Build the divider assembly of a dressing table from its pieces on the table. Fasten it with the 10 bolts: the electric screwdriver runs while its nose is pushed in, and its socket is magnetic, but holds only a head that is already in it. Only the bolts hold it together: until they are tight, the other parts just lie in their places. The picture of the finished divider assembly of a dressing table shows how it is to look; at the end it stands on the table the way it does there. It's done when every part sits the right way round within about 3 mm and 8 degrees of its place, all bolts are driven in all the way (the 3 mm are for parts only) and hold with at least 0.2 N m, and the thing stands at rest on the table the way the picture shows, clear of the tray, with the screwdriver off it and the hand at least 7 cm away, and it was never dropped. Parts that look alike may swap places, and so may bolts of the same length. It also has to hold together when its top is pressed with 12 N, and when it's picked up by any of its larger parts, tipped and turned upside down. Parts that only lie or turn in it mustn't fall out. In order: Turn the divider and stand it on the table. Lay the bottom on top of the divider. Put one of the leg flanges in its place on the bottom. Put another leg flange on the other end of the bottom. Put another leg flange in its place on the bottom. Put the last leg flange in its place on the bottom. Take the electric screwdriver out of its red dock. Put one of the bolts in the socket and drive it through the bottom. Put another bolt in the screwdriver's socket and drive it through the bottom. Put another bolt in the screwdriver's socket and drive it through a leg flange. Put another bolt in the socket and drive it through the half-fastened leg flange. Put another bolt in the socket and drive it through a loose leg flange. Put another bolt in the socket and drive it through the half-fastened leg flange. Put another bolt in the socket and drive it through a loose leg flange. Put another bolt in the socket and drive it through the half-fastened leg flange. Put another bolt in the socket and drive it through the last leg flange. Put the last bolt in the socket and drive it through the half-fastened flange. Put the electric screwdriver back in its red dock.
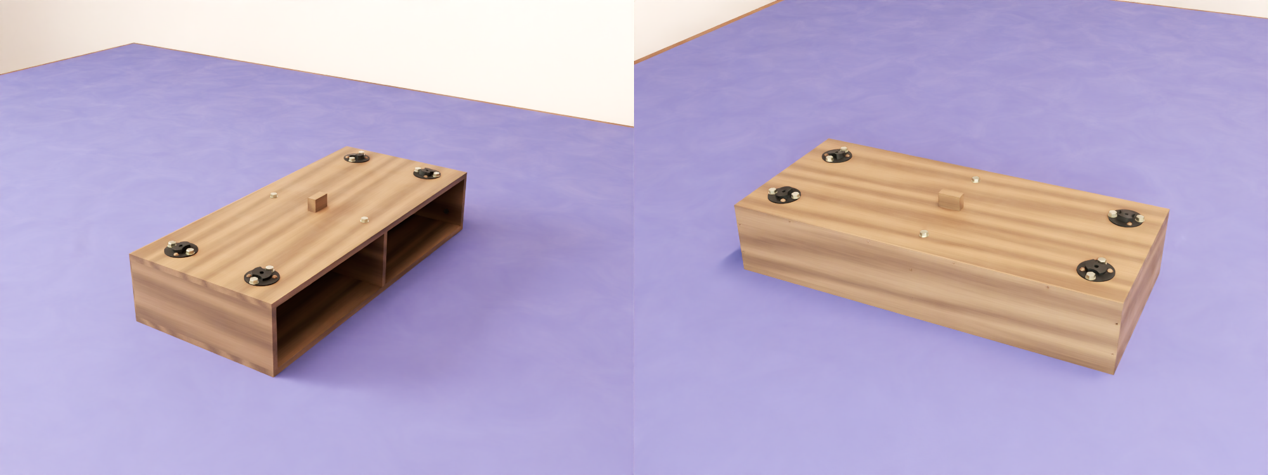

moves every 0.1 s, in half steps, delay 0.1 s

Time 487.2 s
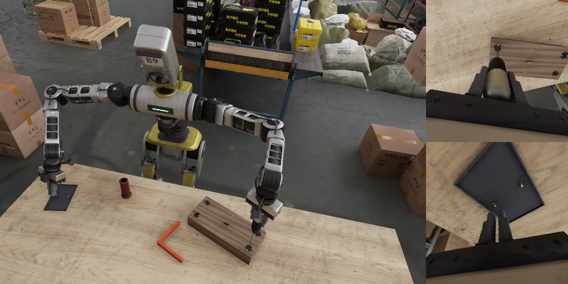C540 R338763449486594469590499457007e331684531 L559712393499600500424500565036e572664463

L498504501
L500502500
L500504500
L500506500
hold
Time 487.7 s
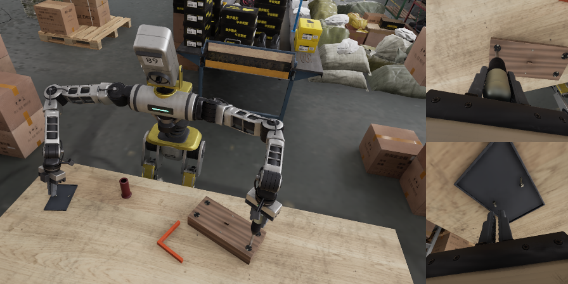C540 R338763449486594469590499457007e331684531 L559713393499600500424500565036e572665463

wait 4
L502502499
L504500499
L504500499
L504502499
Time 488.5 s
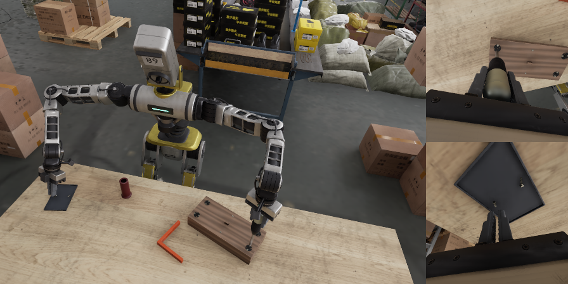C540 R338763449486594469590499457007e331684531 L559713393499600500424499565036e572665463

hold
hold
L498498501
L496498501499500498500
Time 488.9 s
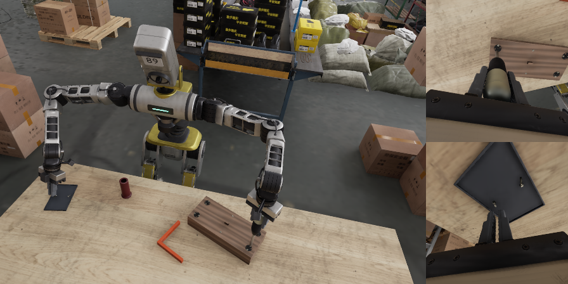C540 R338763449486594469590499457007e331684531 L559714393499600500424499565036e572665463

Le498492501
L498498501
hold
hold
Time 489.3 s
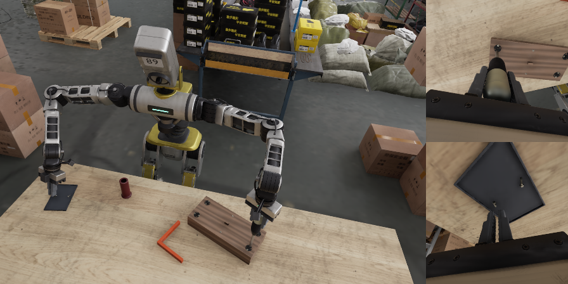C540 R338763449486594469590499457007e331684531 L559714393500600500424500565036e572664464

L500498500
L500500500
L500504500
L500506500
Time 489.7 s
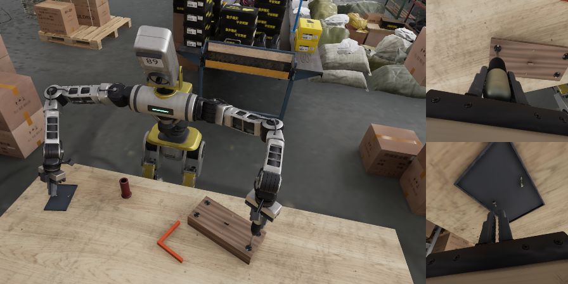C540 R338763449486594469590499457007e331684531 L559714393500600500424500565036e572664463

L500506500
L498508501
L500512500
L500512500
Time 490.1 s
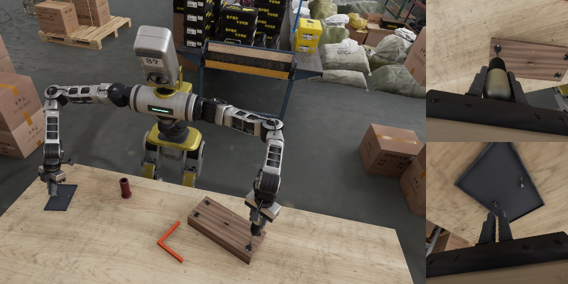C540 R338763449486594469590499457007e331684531 L559715393500600500424500565036e572665463

L500512500
hold
hold
L500510500
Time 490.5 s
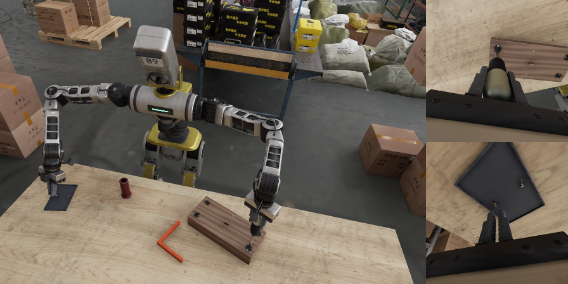C540 R338763449486594469590499457007e331684531 L558716393500600500424500565036e572665463

hold
L502512499
hold
hold
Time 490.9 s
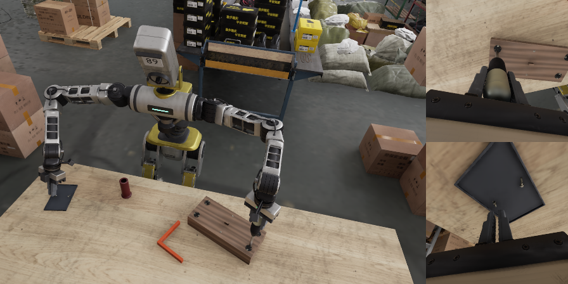C540 R338763449486594469590499457007e331684531 L559716393500600500424500565036e572665463

L500512500
hold
hold
hold
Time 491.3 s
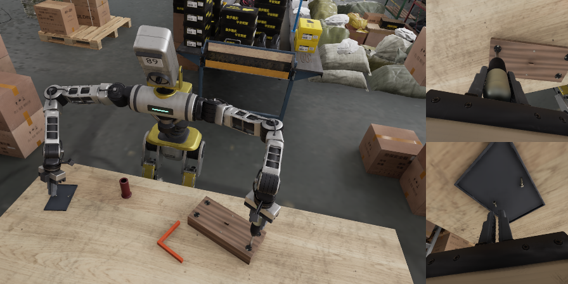C540 R338763449486594469590499457007e331684531 L558716393500600500424501565036e572665463

hold
hold
hold
hold
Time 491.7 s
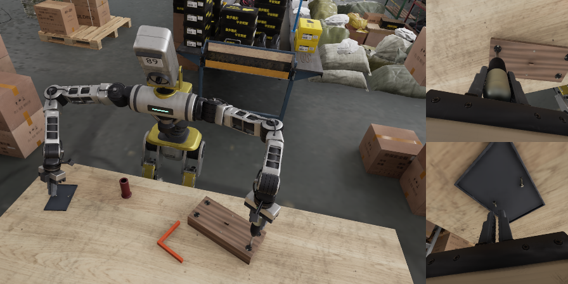C540 R338763449486594469590499457007e331684531 L558716393500600500424500565036e572665463

hold
hold
hold
hold
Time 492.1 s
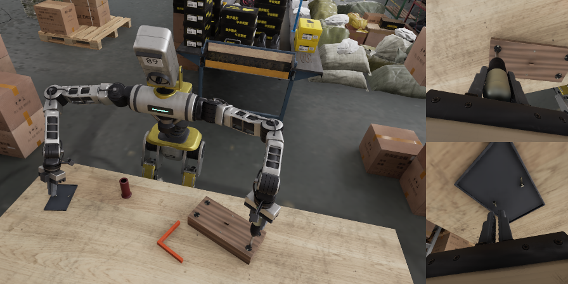C540 R338763449486594469590499457007e331684531 L559717393500600500424500565036e572665463

hold
hold
hold
hold
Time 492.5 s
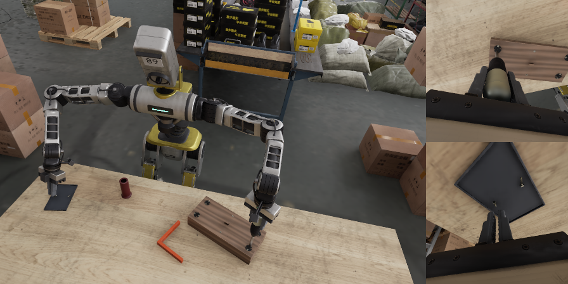C540 R338763449486594469590499457007e331684531 L559717393500600500424500565036e572665463

hold
hold
hold
hold
